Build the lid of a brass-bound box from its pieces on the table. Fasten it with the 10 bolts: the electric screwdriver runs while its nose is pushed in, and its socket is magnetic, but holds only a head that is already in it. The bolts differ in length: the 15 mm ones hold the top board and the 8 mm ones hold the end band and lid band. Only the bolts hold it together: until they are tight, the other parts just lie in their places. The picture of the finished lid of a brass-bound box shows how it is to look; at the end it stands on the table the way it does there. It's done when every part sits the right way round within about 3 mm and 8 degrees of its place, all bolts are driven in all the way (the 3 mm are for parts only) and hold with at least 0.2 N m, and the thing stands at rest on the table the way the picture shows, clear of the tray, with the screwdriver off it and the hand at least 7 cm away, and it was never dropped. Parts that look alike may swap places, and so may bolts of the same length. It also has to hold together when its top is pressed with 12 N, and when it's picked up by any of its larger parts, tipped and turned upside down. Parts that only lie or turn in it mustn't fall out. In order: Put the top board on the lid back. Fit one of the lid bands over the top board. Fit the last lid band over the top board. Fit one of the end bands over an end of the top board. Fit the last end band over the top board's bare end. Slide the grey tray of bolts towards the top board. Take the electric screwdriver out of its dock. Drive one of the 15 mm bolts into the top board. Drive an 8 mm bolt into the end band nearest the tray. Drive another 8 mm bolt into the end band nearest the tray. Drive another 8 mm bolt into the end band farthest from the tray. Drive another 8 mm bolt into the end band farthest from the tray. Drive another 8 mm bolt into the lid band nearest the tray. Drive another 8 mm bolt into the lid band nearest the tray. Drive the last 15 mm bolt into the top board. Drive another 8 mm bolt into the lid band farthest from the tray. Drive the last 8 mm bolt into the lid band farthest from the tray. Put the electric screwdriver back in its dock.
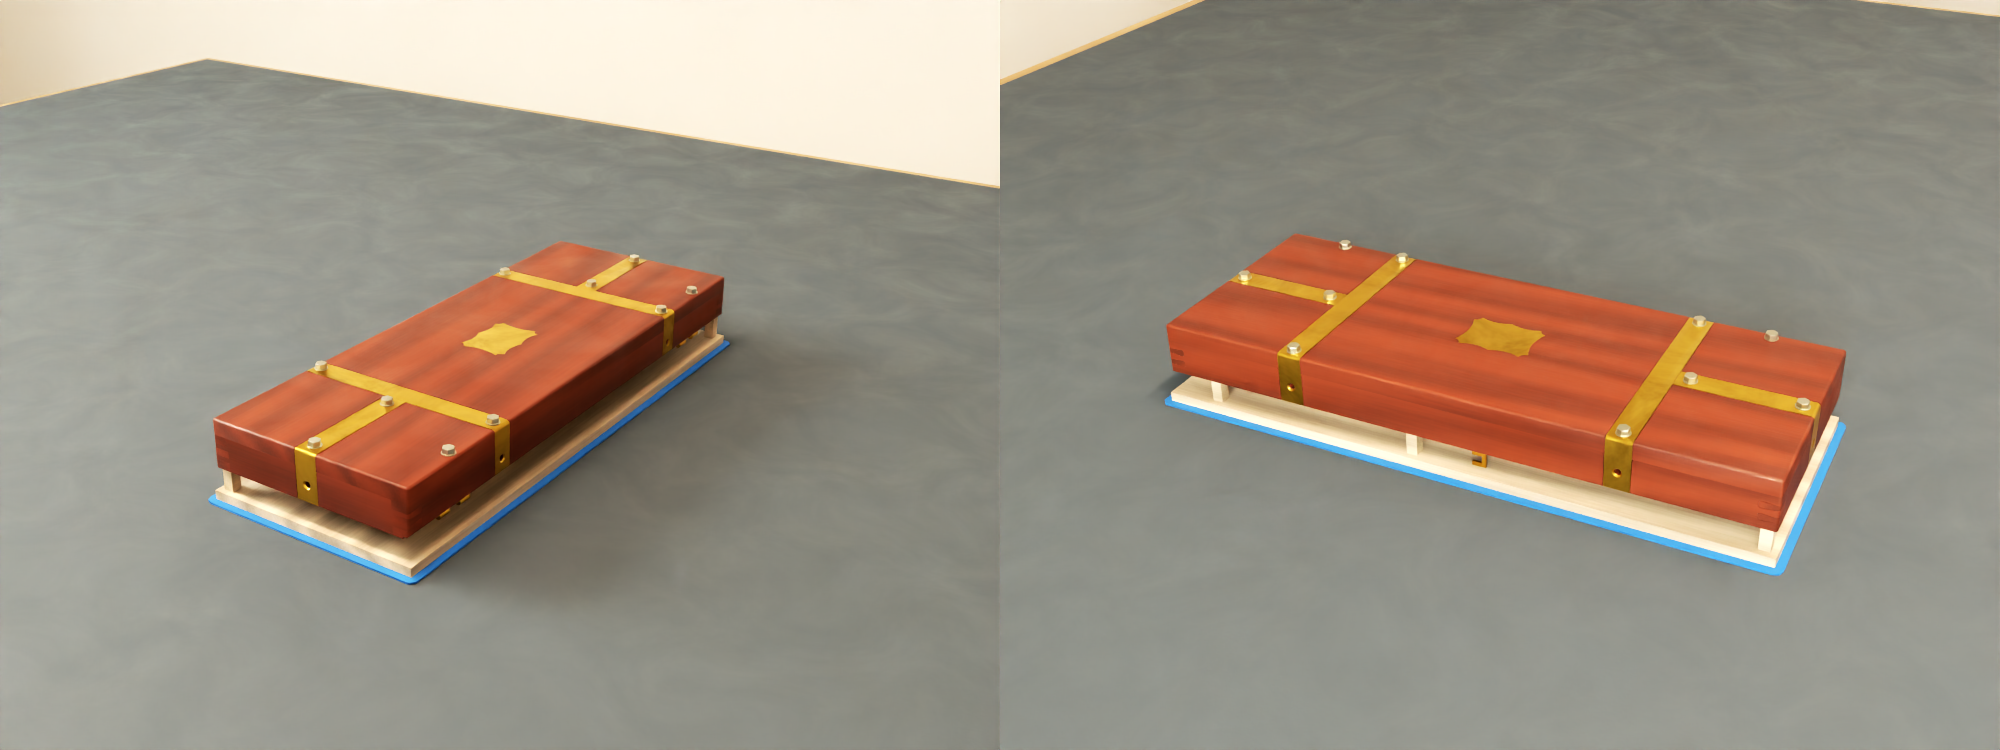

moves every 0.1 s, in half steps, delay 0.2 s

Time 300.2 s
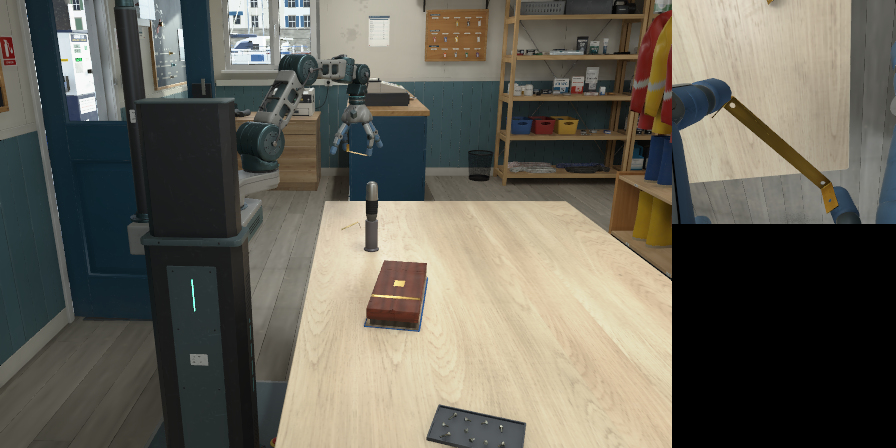C516 R519582766501600500448500585114t500434657i607500651m500567657r393500651e469510713

R530500403500560497500
R532502402500560497500
R529500402499560496500
R529498402499560496500
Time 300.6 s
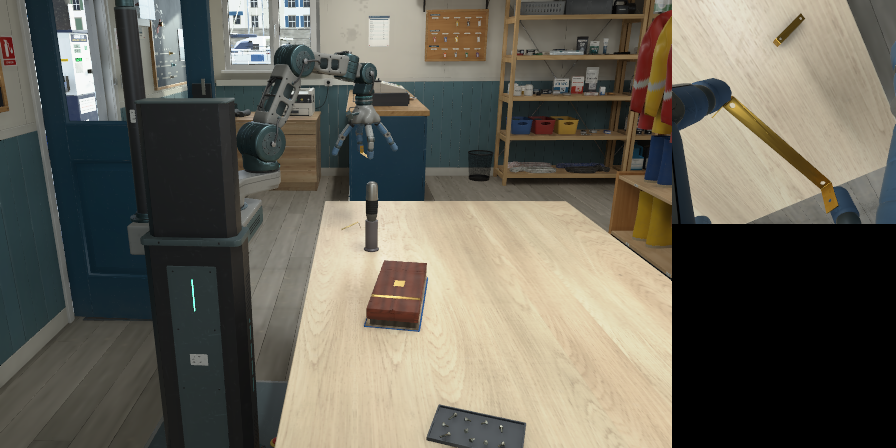C516 R525582746503600500490500599114t500434657i607500651m500567657r393500651e467504702

R529496405497558497500
R532498405497558497500
R532500405497560497500
R527500406497560497500
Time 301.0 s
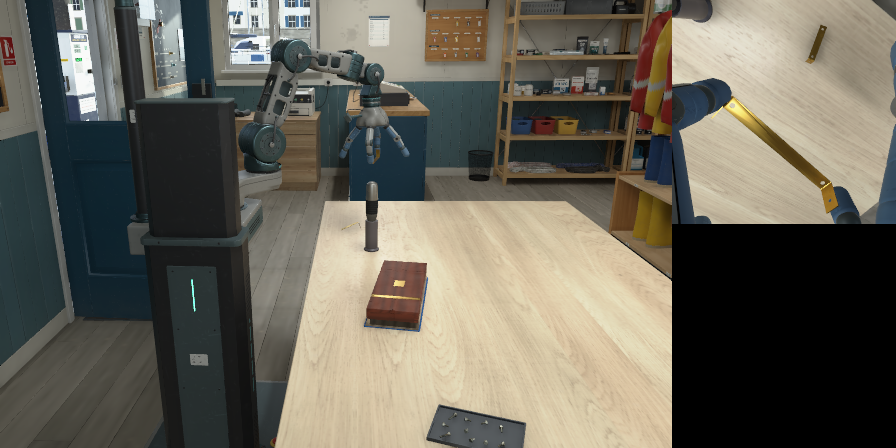C516 R532582725505600498534500594114t500434657i607500651m500567657r393500651e466501693

R526500405497560497500
R526500405497560497500
R529500402496560498500
R532498402496560498500
